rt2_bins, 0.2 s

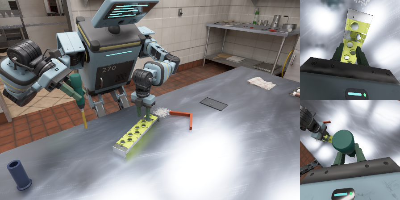R 546 -357 304, 47 55 -69, 76 -64 0, 29. L 523 -72 82, 0 1 -100, 92 39 0, 38. Base. Camera 1145 -492 601, -70 52 -49, 60 80 0

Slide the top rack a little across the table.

0 128 128 128 128 128 128 255 128 128 125 126 128 128 167 128 128 128
